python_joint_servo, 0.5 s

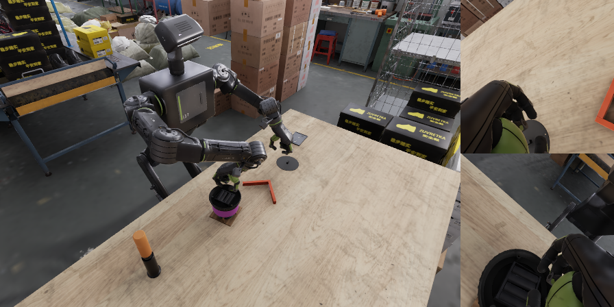R joints 98 21 -111 83 122 -101 -132, 417 -139 147, 5 -11 -99, -98 -21 -3, 14, tips 17 27 106, 17 67 108, 7 44 74, -9 41 66, -21 39 59. L joints 44 35 -39 121 35 -113 62, 448 187 148, -16 -4 -99, -95 -26 16, 14, tips 17 -27 107, 17 -67 108, 7 -44 74, -10 -40 66, -21 -39 59. Torso joints 392. Base. Camera 878 -630 884, -51 57 -64, 75 66 -1
right.servo_j([1.715, 0.360, -1.944, 1.444, 2.123, -1.770, -2.296])
right.gripper.move(0.014)
right.move_thumb(0.017, 0.027, 0.106)
right.move_index(0.017, 0.067, 0.108)
right.move_middle(0.007, 0.044, 0.074)
right.move_ring(-0.009, 0.041, 0.066)
right.move_little(-0.021, 0.039, 0.059)
left.servo_j([0.761, 0.611, -0.674, 2.109, 0.604, -1.974, 1.077])
left.gripper.move(0.014)
left.move_thumb(0.017, -0.027, 0.107)
left.move_index(0.017, -0.067, 0.108)
left.move_middle(0.007, -0.044, 0.074)
left.move_ring(-0.010, -0.040, 0.066)
left.move_little(-0.021, -0.039, 0.059)
torso.move(0.392)
base.move(0.000, 0.000, 0.000)

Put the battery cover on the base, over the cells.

right.servo_j([1.716, 0.360, -1.943, 1.446, 2.124, -1.770, -2.294])
right.move_middle(0.006, 0.044, 0.073)
left.servo_j([0.757, 0.838, -0.694, 2.177, 0.745, -1.770, 1.009])
left.move_thumb(0.017, -0.026, 0.107)
